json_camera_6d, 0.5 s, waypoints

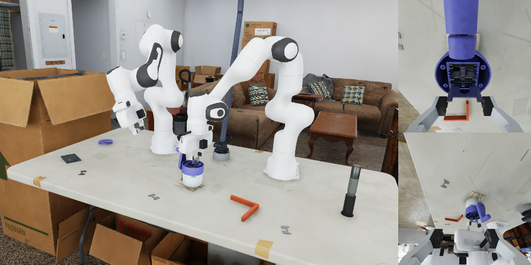R -272 -13 1390, 35 92 19, 22 -27 94, 62. L -15 104 1419, -3 96 29, 62 -21 76, 49. Camera 662, 4 -96 -28
{"right": {"position": [-0.272, -0.013, 1.390], "rotation": [-0.911, 0.284, 0.298, 0.222, -0.272, 0.936], "gripper": 0.062}, "left": {"position": [-0.015, 0.104, 1.419], "rotation": [-0.787, -0.202, 0.583, 0.616, -0.205, 0.760], "gripper": 0.049}}

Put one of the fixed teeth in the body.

{"right": {"position": [-0.311, -0.007, 1.407], "rotation": [-0.938, 0.200, 0.283, 0.224, -0.273, 0.935], "gripper": 0.062}, "left": {"position": [-0.015, 0.106, 1.420], "rotation": [-0.787, -0.204, 0.582, 0.616, -0.204, 0.761], "gripper": 0.038}}
